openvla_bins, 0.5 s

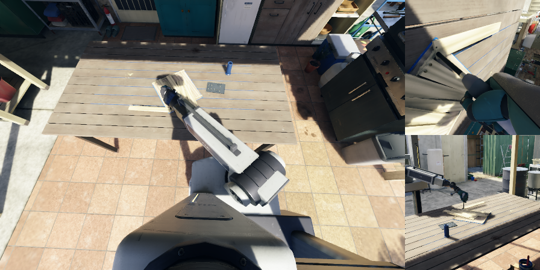R -209 -300 933, 31 -56 77, -94 -3 35, 0, tips 37 65 101, 19 31 76, 5 28 75, -8 26 69, -21 28 65. Base. Camera 884, 0 -37 -93

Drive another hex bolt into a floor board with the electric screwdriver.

127 128 127 127 133 126 0 128 128 128 128 129 127 128 129 127 128 128 128 128 128 128 128 128 128
